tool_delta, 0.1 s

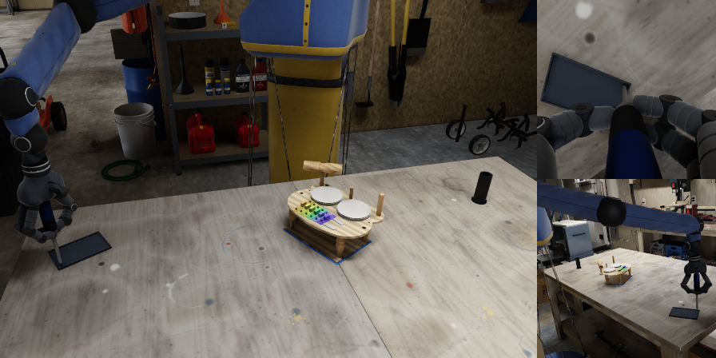R -559 681 905, -3 100 -5, -50 -6 -86, 11, tips 0 -20 157, 15 14 159, -15 14 159. Base. Camera 793, 0 50 87, 100 0 0

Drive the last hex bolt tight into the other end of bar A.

R498495496500499521489t500515491i500487492m500489495 B500500500
